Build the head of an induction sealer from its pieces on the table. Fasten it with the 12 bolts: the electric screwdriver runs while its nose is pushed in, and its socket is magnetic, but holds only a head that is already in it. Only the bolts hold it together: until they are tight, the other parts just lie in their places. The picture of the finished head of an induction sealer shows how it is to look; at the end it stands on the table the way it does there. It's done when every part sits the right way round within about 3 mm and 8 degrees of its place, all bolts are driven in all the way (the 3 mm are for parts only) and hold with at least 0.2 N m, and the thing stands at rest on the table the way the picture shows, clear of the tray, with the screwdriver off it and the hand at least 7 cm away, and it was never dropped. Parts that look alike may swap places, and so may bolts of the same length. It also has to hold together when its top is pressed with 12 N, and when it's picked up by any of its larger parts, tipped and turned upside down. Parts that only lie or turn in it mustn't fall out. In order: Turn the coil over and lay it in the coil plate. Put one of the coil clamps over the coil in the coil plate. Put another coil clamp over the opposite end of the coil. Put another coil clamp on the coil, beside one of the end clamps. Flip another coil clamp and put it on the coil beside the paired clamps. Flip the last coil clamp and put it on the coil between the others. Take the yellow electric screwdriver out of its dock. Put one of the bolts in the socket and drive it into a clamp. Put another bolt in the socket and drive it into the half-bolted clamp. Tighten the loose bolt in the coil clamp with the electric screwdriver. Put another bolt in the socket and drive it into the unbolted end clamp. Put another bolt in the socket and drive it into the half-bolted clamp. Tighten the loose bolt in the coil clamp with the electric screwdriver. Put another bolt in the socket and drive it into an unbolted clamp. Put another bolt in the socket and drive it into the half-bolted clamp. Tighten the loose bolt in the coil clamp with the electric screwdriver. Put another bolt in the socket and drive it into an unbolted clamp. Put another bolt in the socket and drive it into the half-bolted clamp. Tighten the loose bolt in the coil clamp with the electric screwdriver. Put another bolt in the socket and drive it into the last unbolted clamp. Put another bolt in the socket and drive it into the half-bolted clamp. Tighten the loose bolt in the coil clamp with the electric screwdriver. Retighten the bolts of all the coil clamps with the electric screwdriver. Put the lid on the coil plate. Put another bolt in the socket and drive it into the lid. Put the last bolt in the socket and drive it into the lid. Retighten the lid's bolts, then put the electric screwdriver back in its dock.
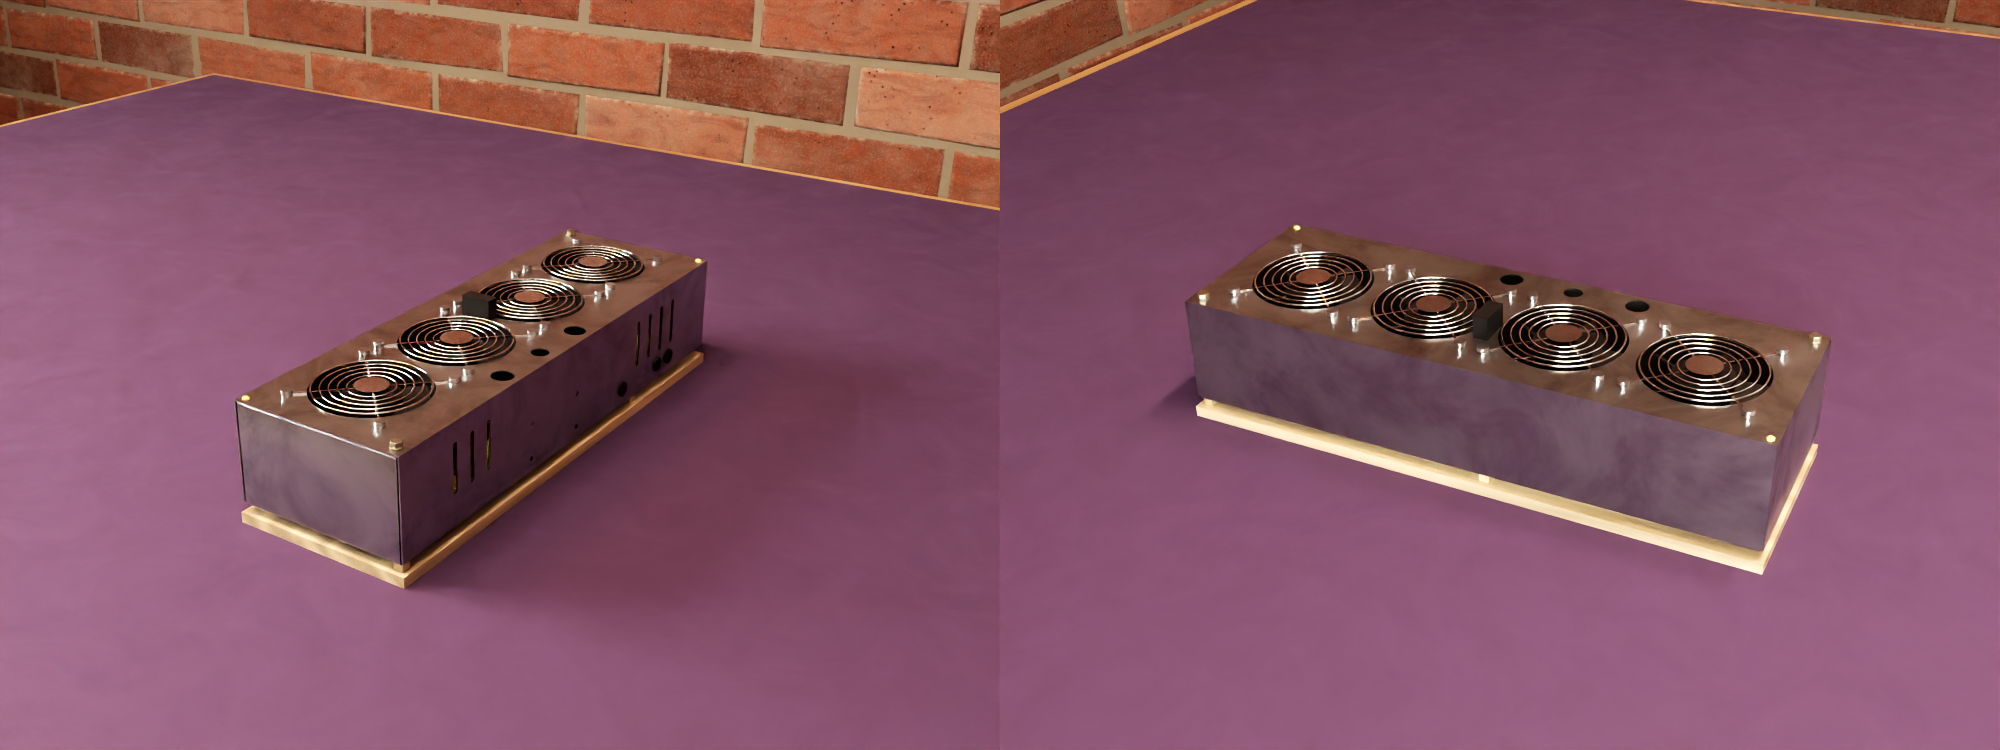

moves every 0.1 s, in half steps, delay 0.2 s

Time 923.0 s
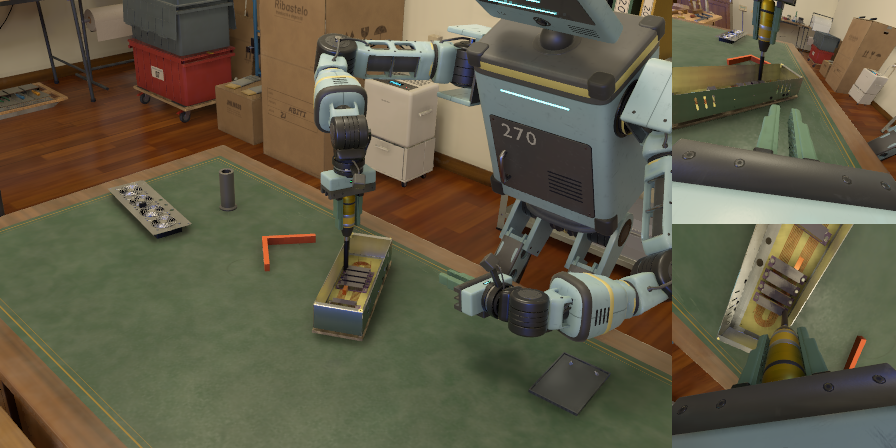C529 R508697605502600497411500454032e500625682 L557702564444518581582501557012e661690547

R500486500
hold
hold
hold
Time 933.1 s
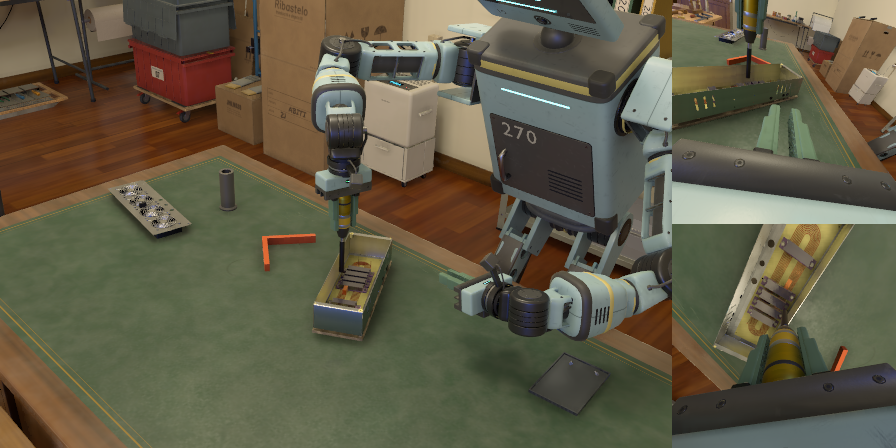C529 R505693594502600498413501451032e503624671 L557702564444518581582501557012e661690548

R502514502
R500512500
R500510500
hold
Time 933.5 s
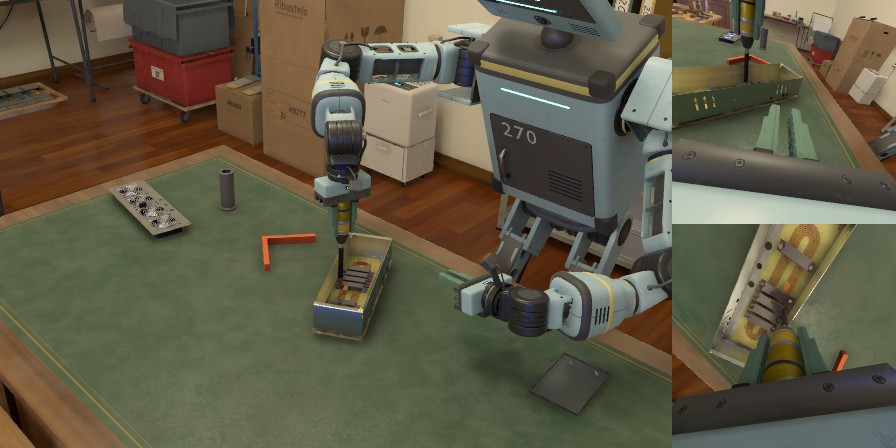C529 R505696594502600498413500451032e503626671 L557702564444518581582501557012e661690548

R504502504
R504502500
R504502496e500494496
hold
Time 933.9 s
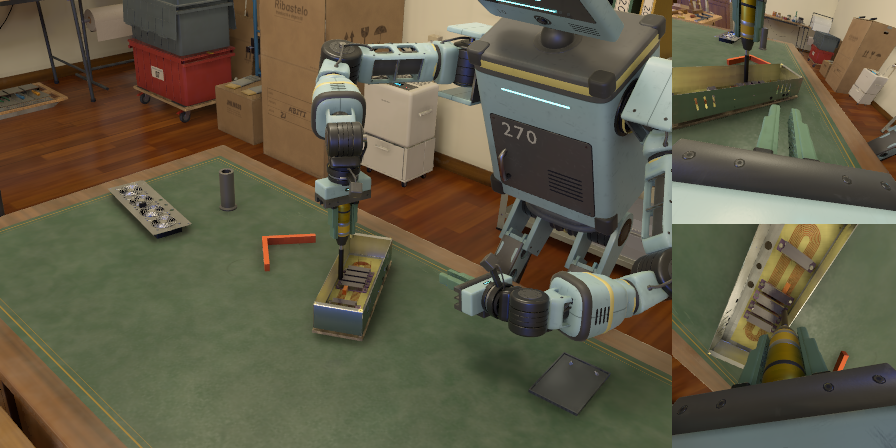C529 R506696594501600498413500451032e503626671 L557702564444518581582501557012e661690548

R500502498
R500502498
R500506500
R500510502
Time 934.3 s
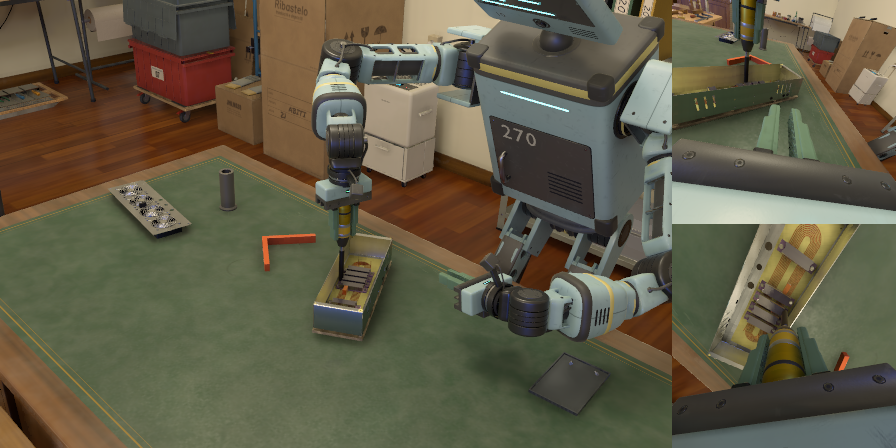C529 R506697594502600498413500451032e503626670 L557702564444518581582501557012e661691547

R500512502
R500512500
R500510500
hold
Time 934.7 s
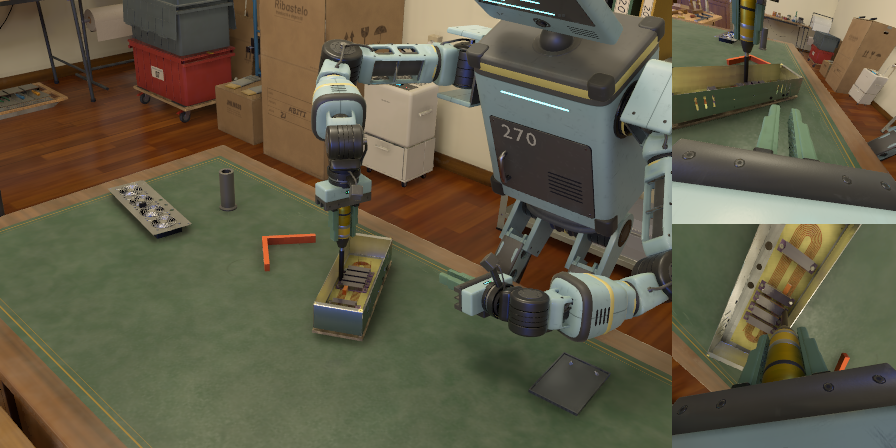C529 R506698594501600498413500450032e503626670 L557702564444518581582501557012e661691547

hold
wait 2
R500502500
R500496500
R500496500
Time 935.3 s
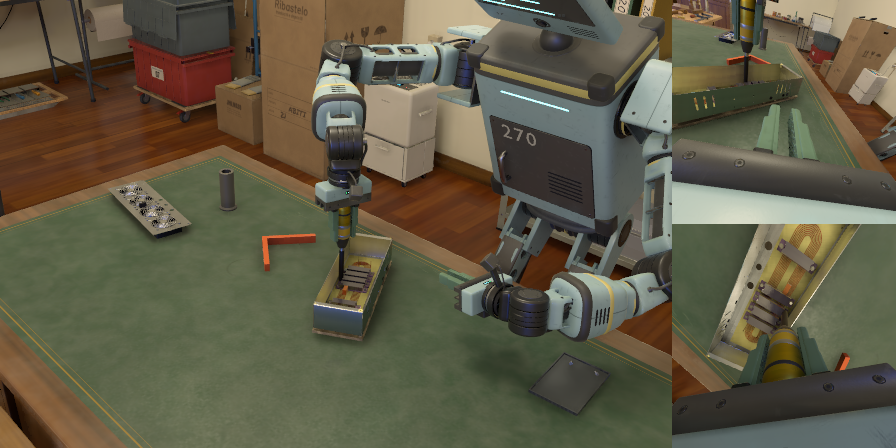C529 R506697594501600498413500451032e503626670 L557702564444518581582501557012e661691547

R500502500
R500506500
R500512500
hold
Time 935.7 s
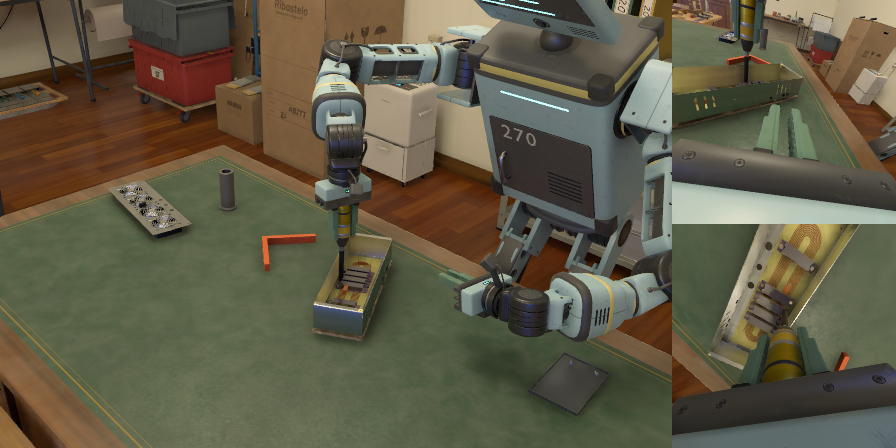C529 R506697594502600498413500451032e503626670 L557702564444518581582501557012e661691547

hold
hold
hold
R500502500
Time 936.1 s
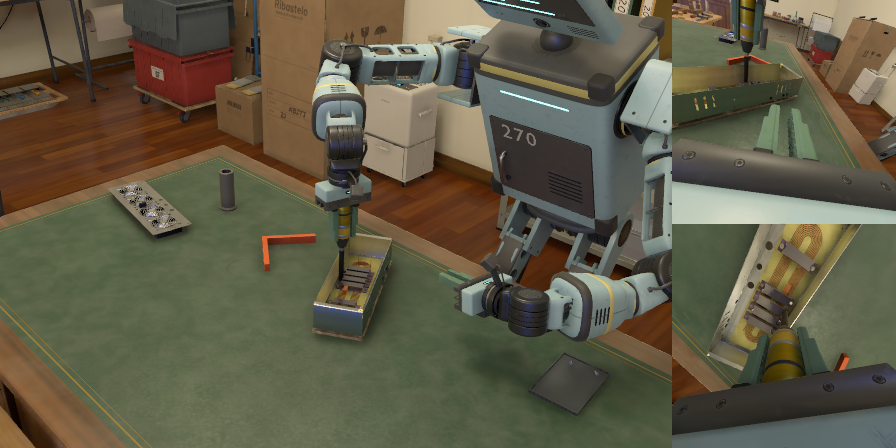C529 R506698594501600498413500451032e503626670 L557702564444518581582501557012e661691547

R500496500
hold
R500500500
hold
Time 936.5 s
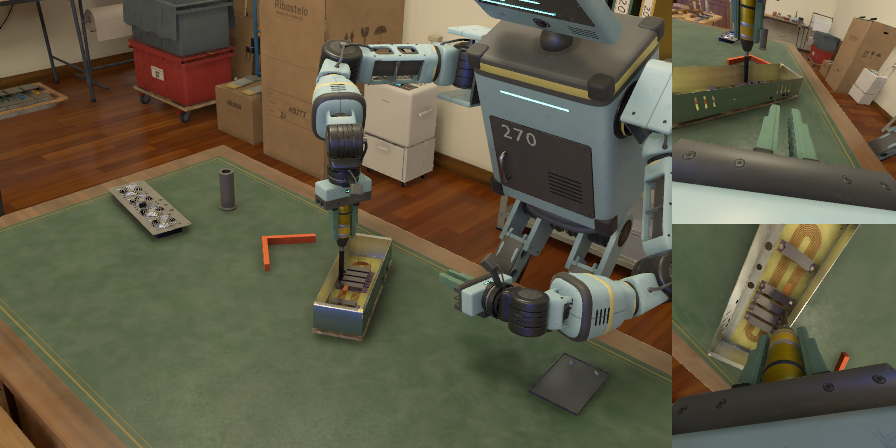C529 R506697594501600498413500451032e503626670 L557702564444518581582501557012e661691547

hold
hold
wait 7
R500500502498498500500
R500500502498494500500
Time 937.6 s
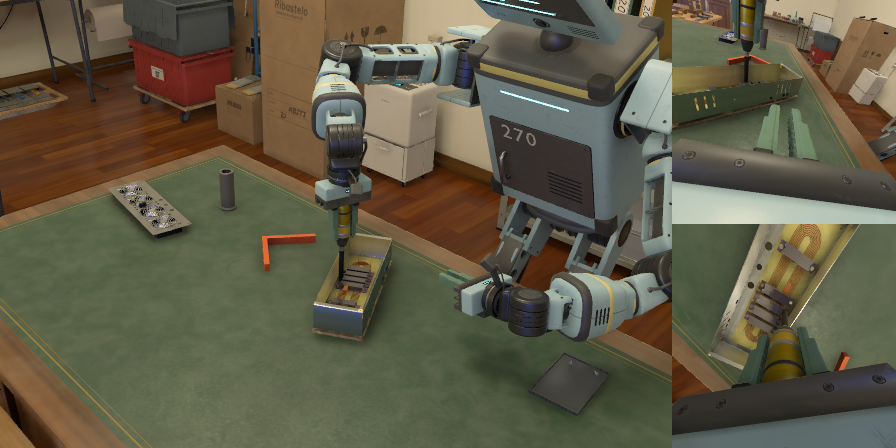C529 R506697594502600498413500451032e502626670 L557702564444518581582501557012e661691547

R500498500500494500500
R498496500
R500492502
R500488502
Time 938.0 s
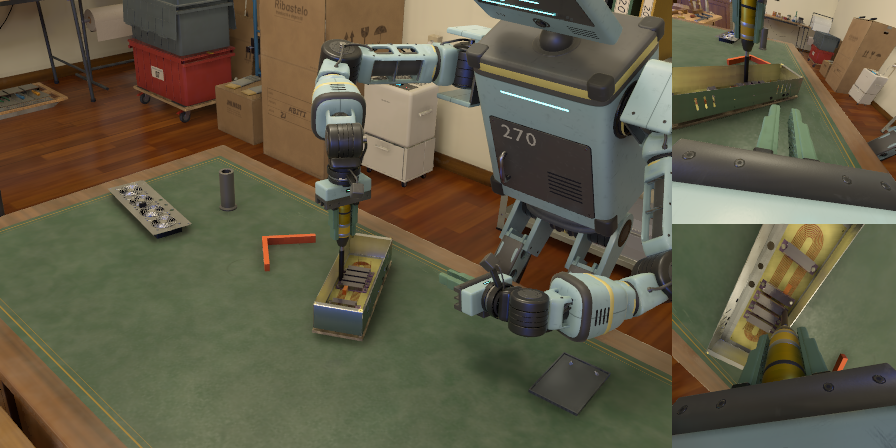C529 R506697594502600497415500448032e502626671 L557702564444518581582501557012e661691547

R500486502
hold
hold
hold
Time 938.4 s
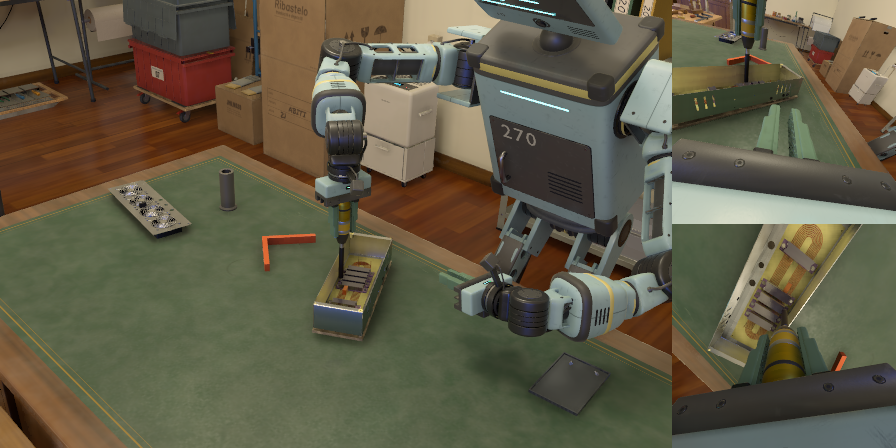C529 R506695594502600498414500448032e502625671 L557702564444518581582501557012e661691547

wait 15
R500490500
R500480498
R497480484
R491490465
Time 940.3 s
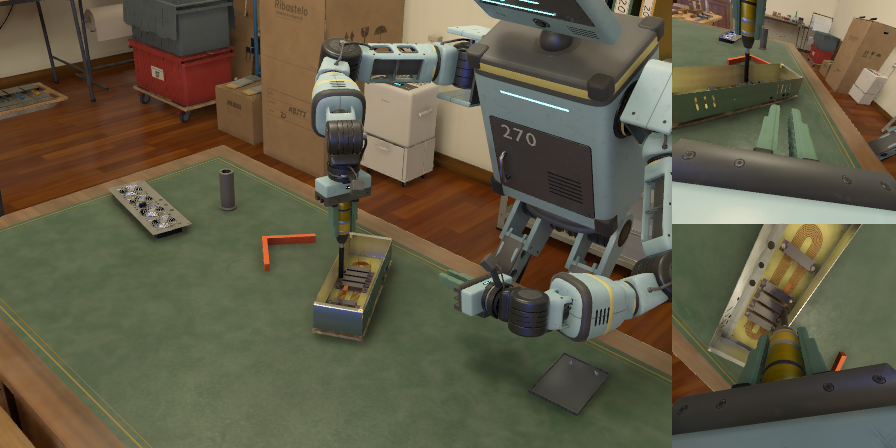C529 R506694594502600497414500448032e502624671 L557702564444518581582501557012e661691547

R493502467
R495508484
R498512498
R498516502
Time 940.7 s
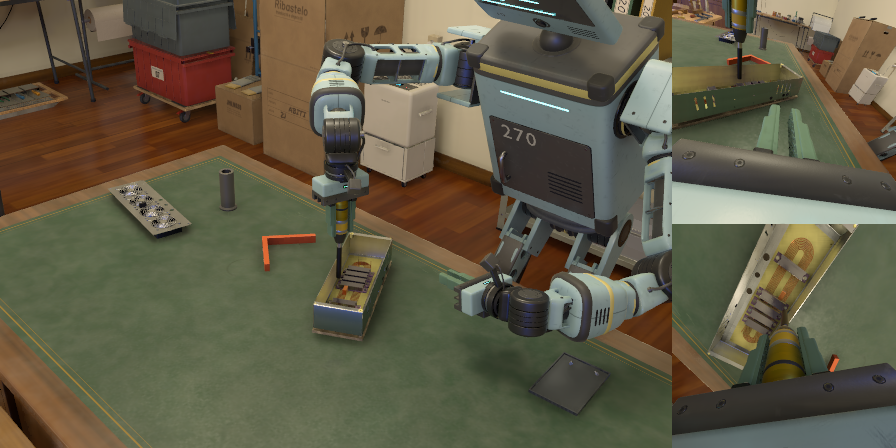C529 R504693589502600498414500448032e504625666 L557702564444518581582500557012e661691547

R500514502
R500510500
R502504502
hold
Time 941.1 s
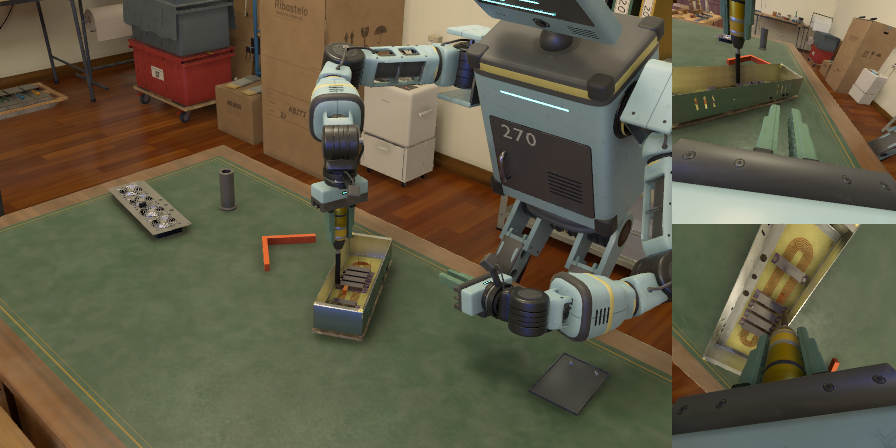C529 R504696589502600497414500448032e504627666 L557702564444518581582501557012e661691547

R502502500
R502502498
R502502496
R500502496
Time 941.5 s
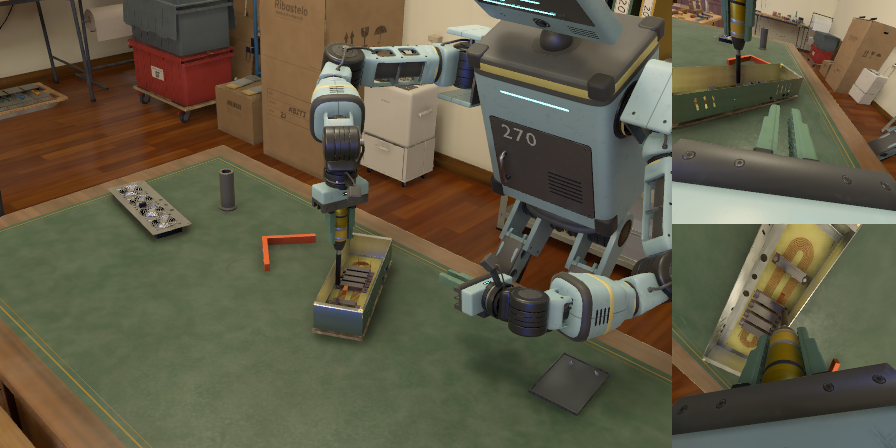C529 R504696589501600497414500448032e504627666 L557702564444518581582501557012e661691547

R498506498
R498508502
R500512502
R500514502
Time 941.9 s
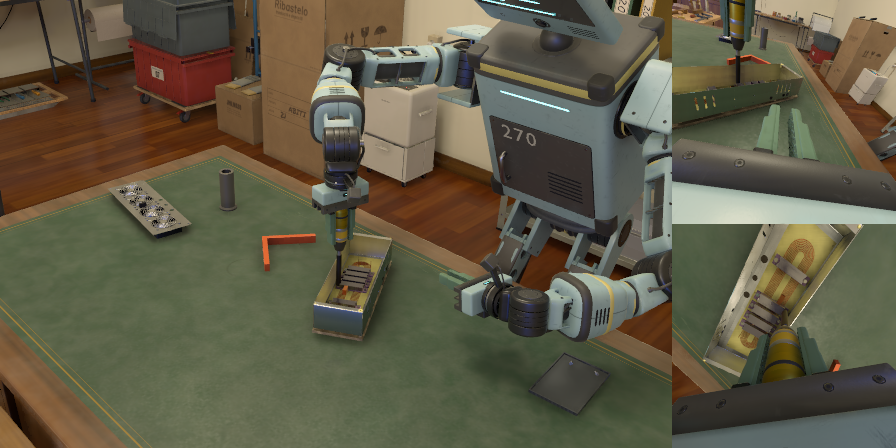C529 R504697589502600498414501448032e504627665 L557702564444518581582501557012e661691547

hold
hold
R500510502
hold
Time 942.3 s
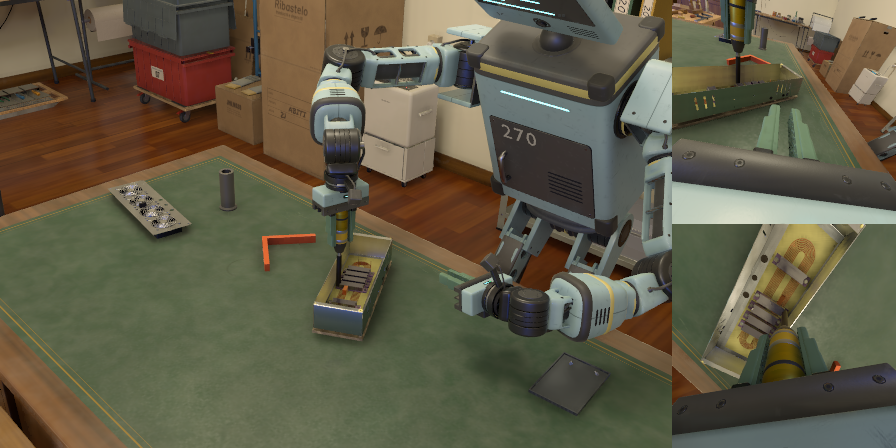C529 R504698589502600497415500447032e504628666 L557702564444518581582501557012e661691547

hold
hold
R500504502
R500498500
R500498500
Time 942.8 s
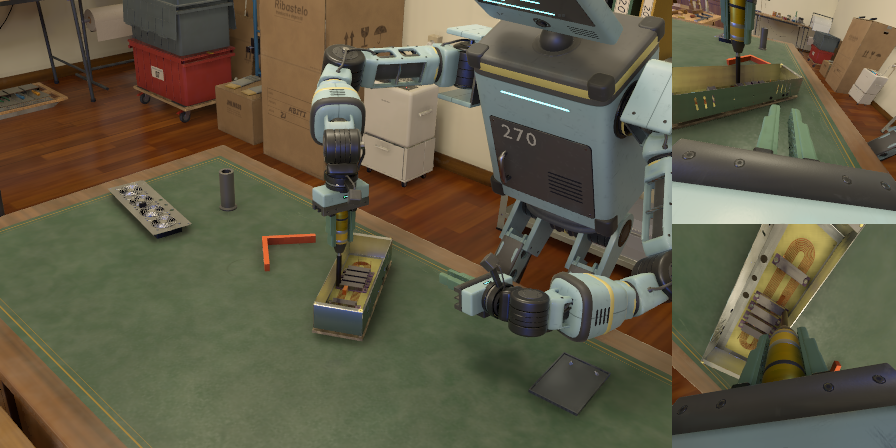C529 R504698589501600497414500448032e504628666 L557702564444518581582501557012e661691547

hold
R500506502
R500512502
R500514502
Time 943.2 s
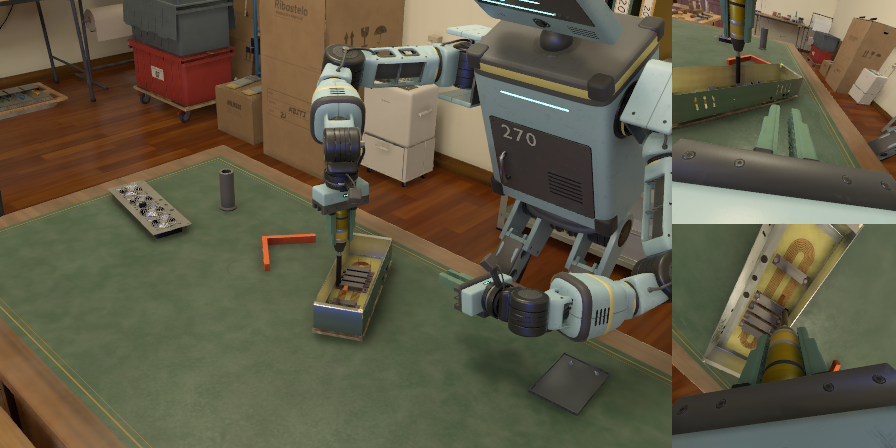C529 R504697589502600497414500448032e504627666 L557702564444518581582501557012e661691547

hold
hold
hold
R498504500e502496498
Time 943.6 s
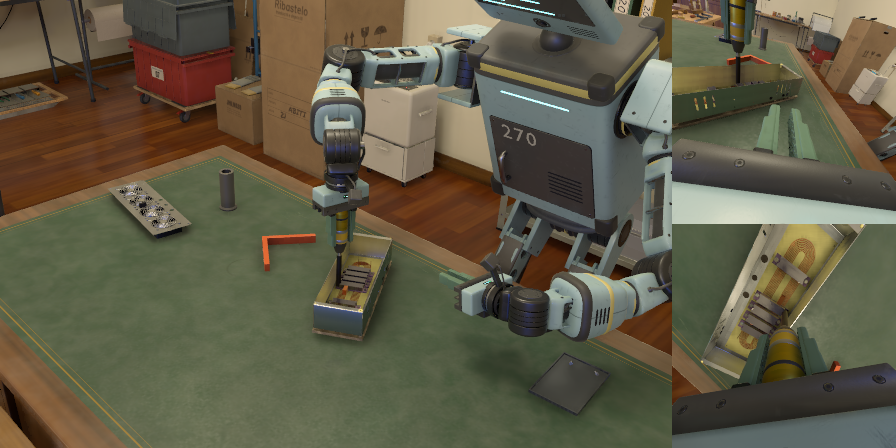C529 R504698589501600497415500448032e504628666 L557702564444518581582501557012e661691547

R498498500
R500498500
R500502500
hold
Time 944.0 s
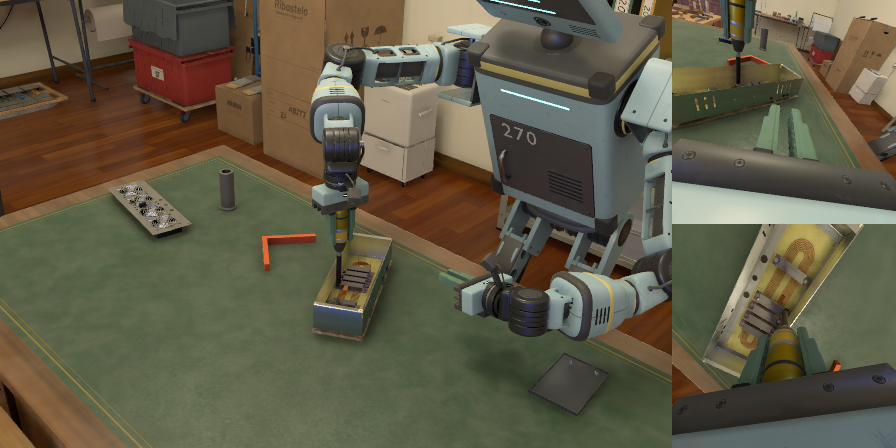C529 R504697589502600497414500448032e504627665 L557702564444518581582501557012e661690547

hold
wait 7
R500502500500498500500
R500500500500496500500
R500500500500494500500
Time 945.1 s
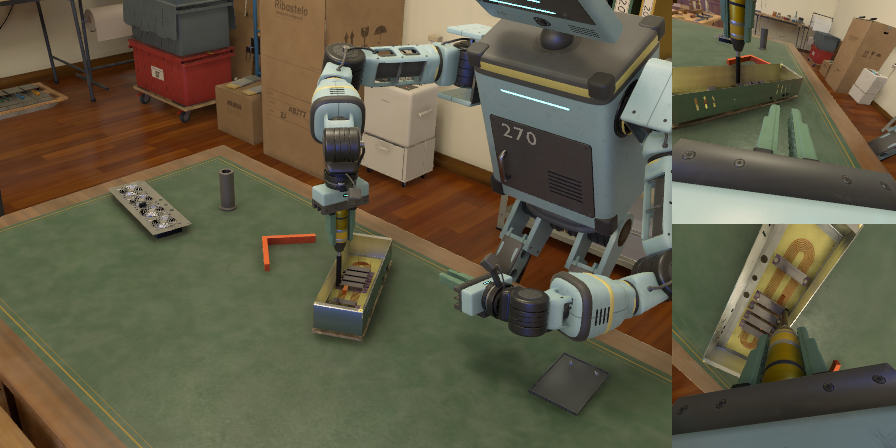C529 R504697589502600497414500448032e504627665 L557702564444518581582501557012e661690547

R500498500
R500496500500498500500
R500492500
R500488500
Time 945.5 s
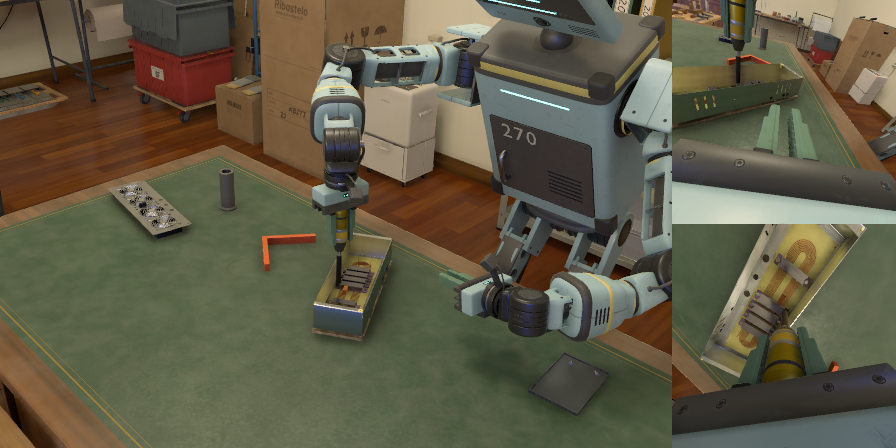C529 R504697589502600497416500446032e504627665 L557702564444518581582501557012e661690547

R500488500
hold
R500498500
hold
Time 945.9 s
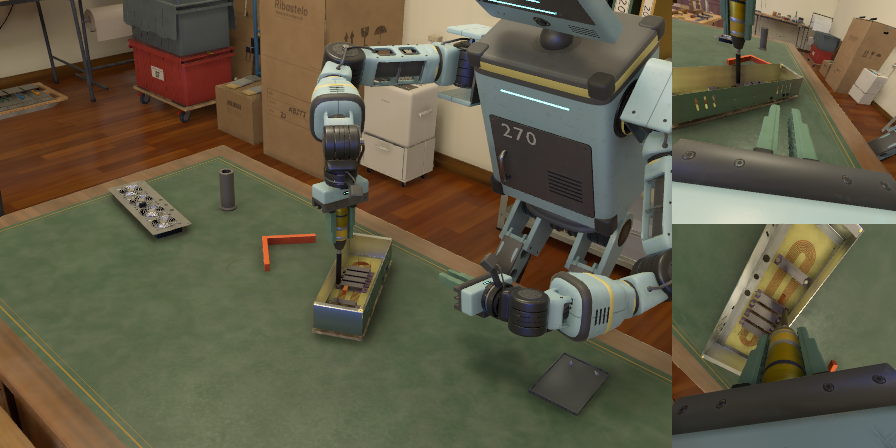C529 R504696589502600497416500445032e504626666 L557702564444518581582501557012e661690547

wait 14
R500496500
R500486500
R500474500
R497476488
R492488469
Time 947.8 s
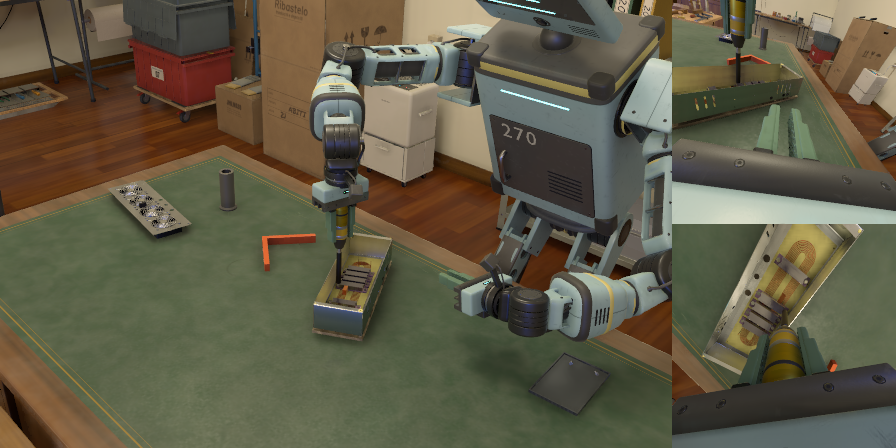C529 R504694589502600497416500445032e504625666 L557702564444518581582501557012e661690547

R486496449
R481496434
R485498441
R489500455
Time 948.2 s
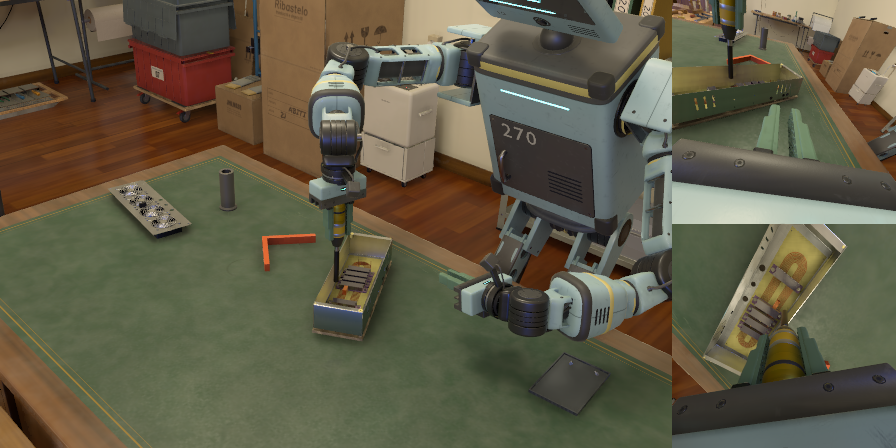C529 R502691581502600498416501445032e509626656 L557702564444518581582501557012e661690547

R494508477
R499516492
R498520500
R500518500
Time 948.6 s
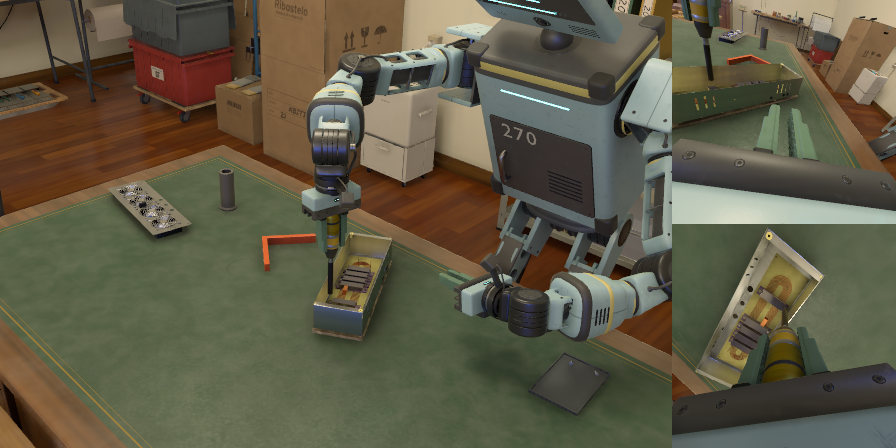C529 R500693573502600498416500445032e513629649 L557702564444518581582501557012e661690547

R500512500
R502508500
R504504500
R506502502
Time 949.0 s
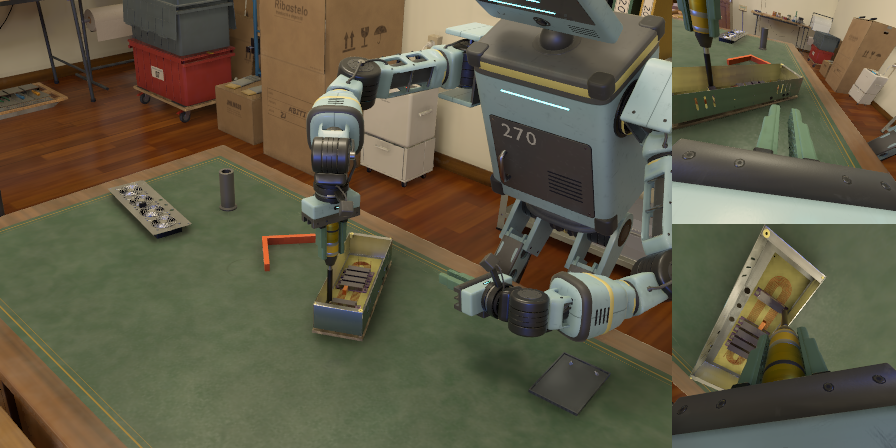C529 R499696573502600497416500445032e513630649 L557702564444518581582501557012e661690547

R504502500
R502502498
R500502496
R500502496
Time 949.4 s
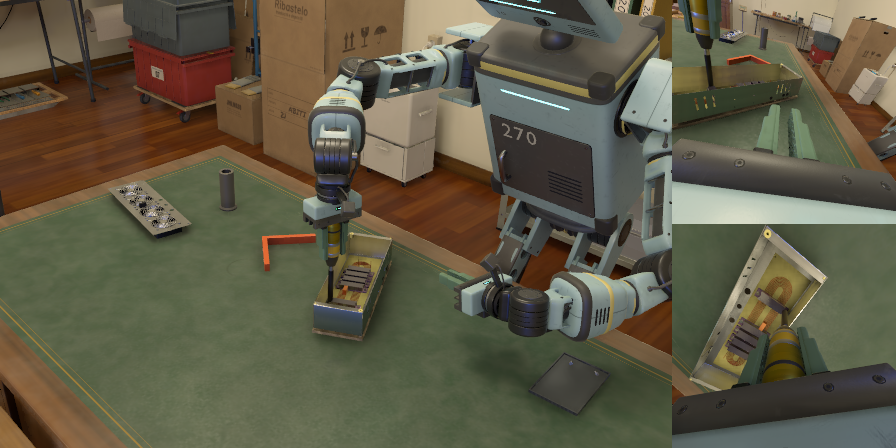C529 R500696573501600497416500445032e513630649 L557702564444518581582501557012e661690547

R500506498
R500510502
R500514502
R500514502
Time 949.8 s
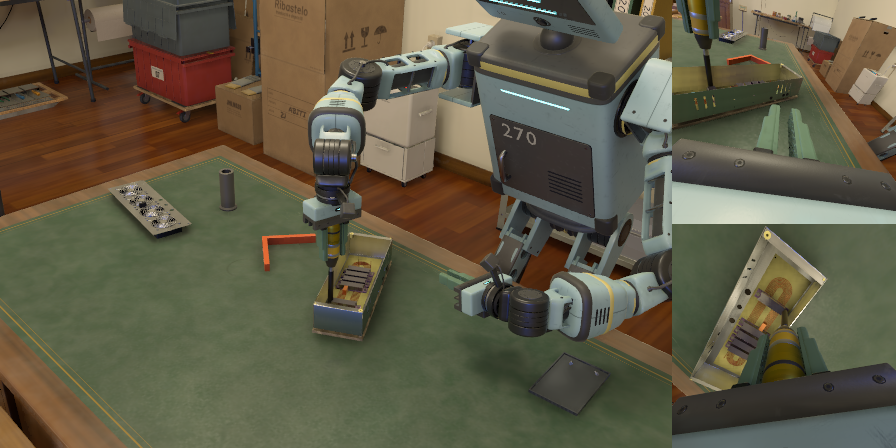C529 R500697572502600498416500445032e513630648 L557702564444518581582501557012e661690547

hold
hold
R502508500
hold
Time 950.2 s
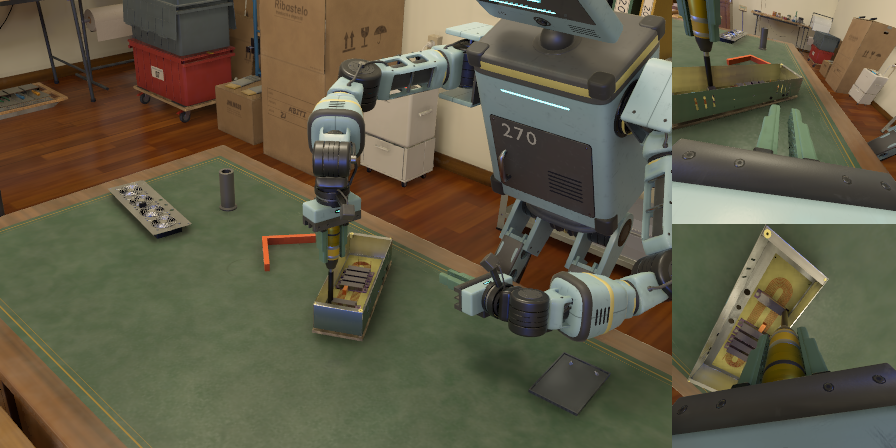C529 R500698572502600497417500445032e513631648 L557702564444518581582501557012e661690547

hold
hold
R500502500
R500498500
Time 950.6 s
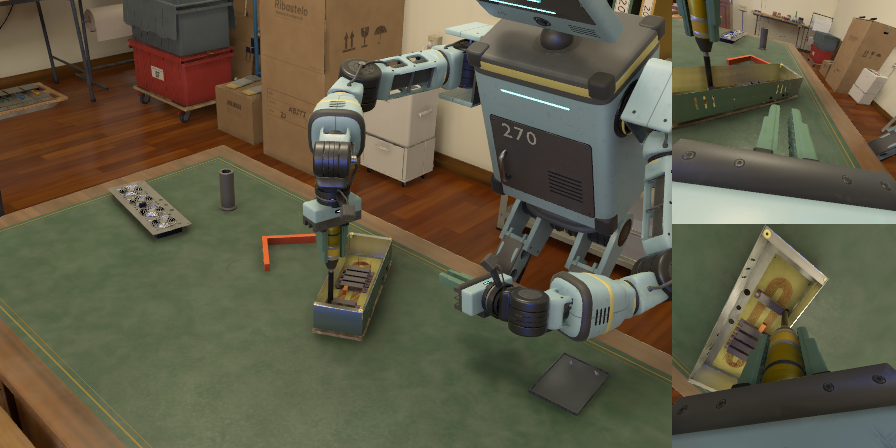C529 R500698572502600497416500445032e513631648 L557702564444518581582501557012e661690547

R500498500
hold
R502506500
R502512500
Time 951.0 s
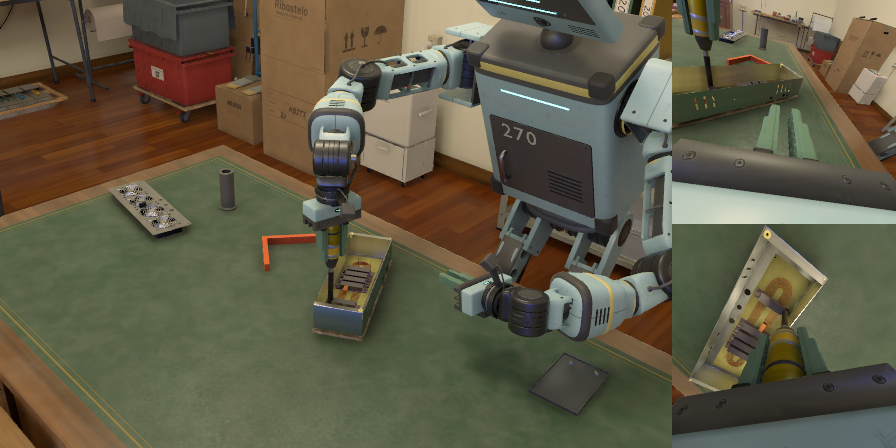C529 R500697572502600498416500445032e513631648 L557702564444518581582501557012e661690547

R502514500
hold
hold
hold
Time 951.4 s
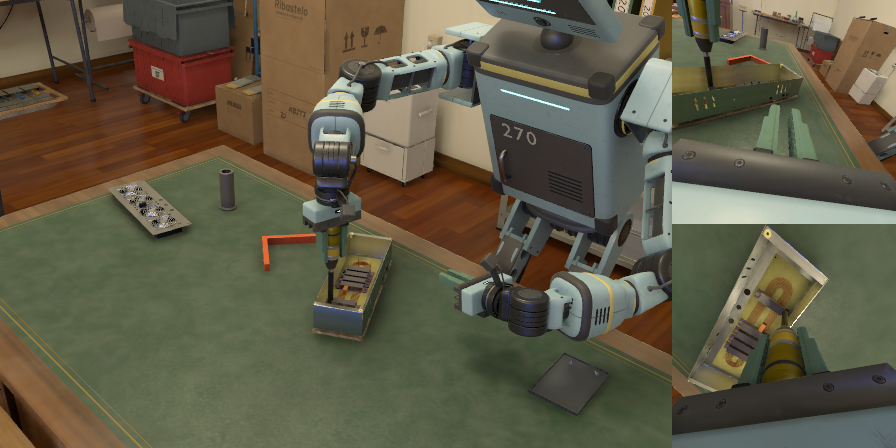C529 R500698572502600497417500444032e513631648 L557702564444518581582501557012e661690547

R502502500
R502494500
R502496502
hold
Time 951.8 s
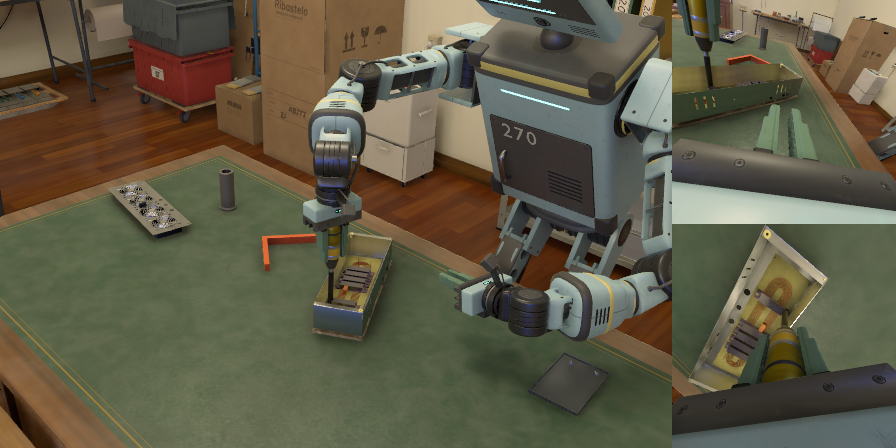C529 R500697572501600498416500445032e513631648 L557702564444518581582501557012e661690547

hold
hold
hold
hold
hold
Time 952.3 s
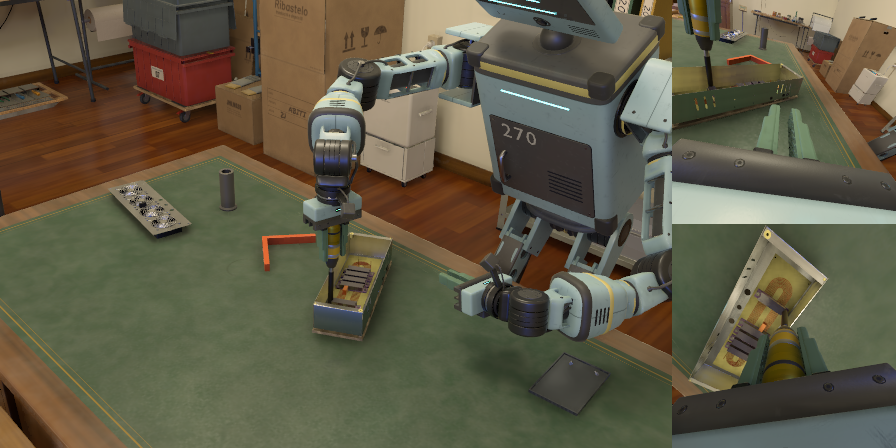C529 R500697572501600497416500445032e513631649 L557702564444518581582501557012e661690547

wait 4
R500500500
R500498500502496498500
R498498498500492500500
hold
R498496500
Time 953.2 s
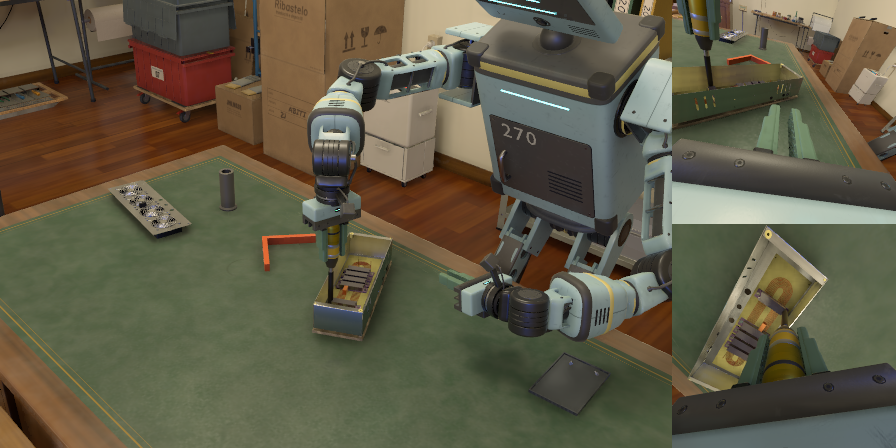C529 R500697572502600498418500443032e513631648 L557702564444518581582501557012e661690547

R498490500
R498486500
hold
hold
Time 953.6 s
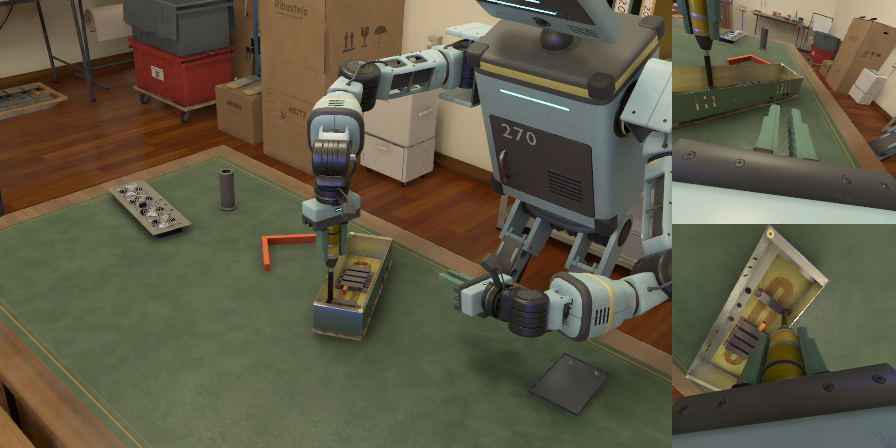C529 R500696572502600498418501442032e513630649 L557702564444518581582501557012e661690547

hold
hold
hold
hold
R500496498500498502500
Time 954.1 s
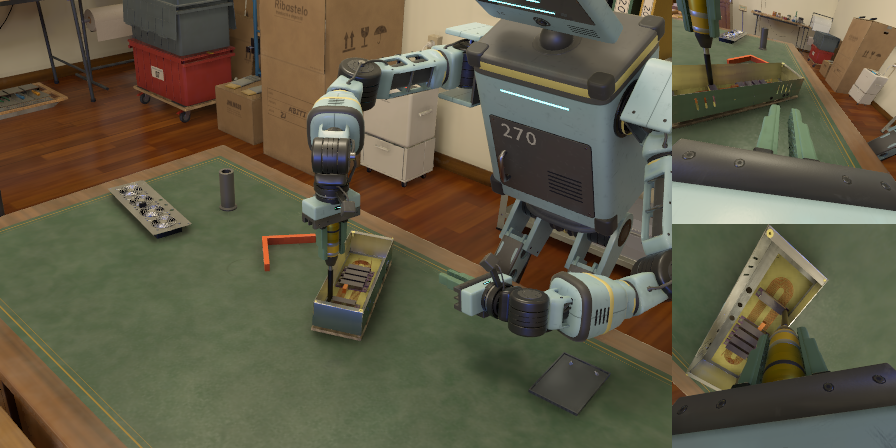C529 R500696572502600498418501442032e513630648 L557702564444518581582501557012e661690547

R500500498500494502500
R500504498498494500500
R500506500498496500500
hold
R502498500
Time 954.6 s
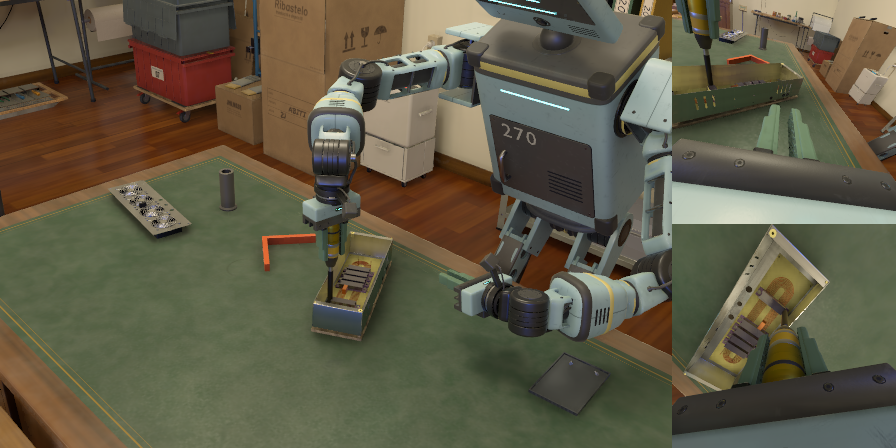C529 R500697572502600498420501440032e513631648 L557702564444518581582501557012e661690547

R502494500
R500490498
R500488498
hold
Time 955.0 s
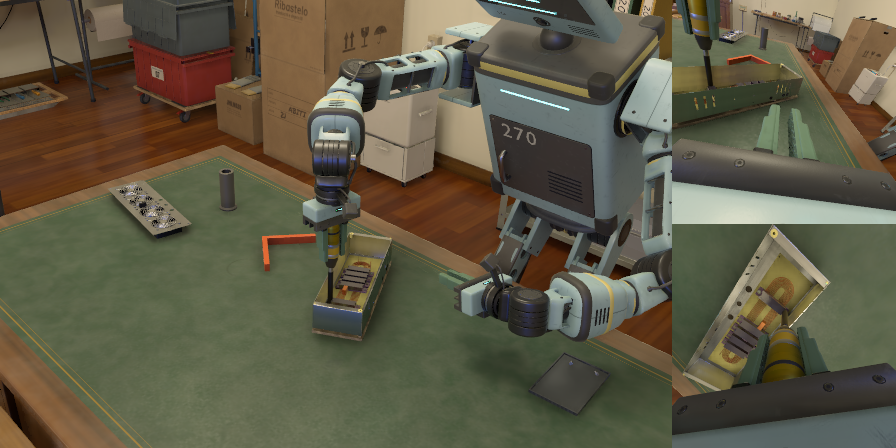C529 R500697572502600498421500439032e513631648 L557702564444518581582500557012e661690547

R500492500
hold
hold
hold
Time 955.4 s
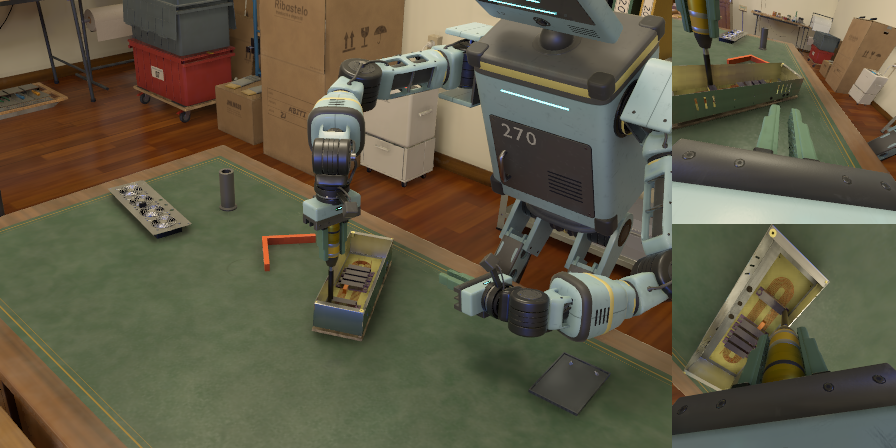C529 R500696572502600498421501439032e513630648 L557702564444518581582501557012e661690547

hold
R500500500498496502500
R500502500498492502500
R500504500
R500502500
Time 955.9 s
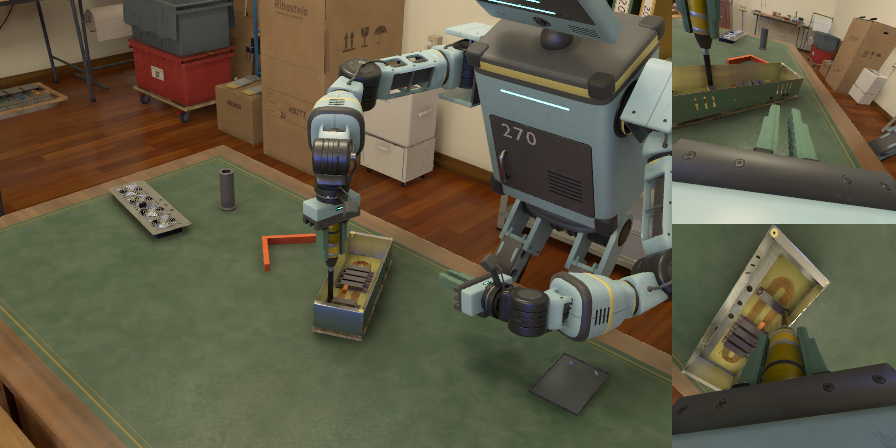C529 R500697572502600498422500437032e513631648 L557702564444518581582501557012e661690547

R500500498500500500500
R500496500
R502492500
R502488500
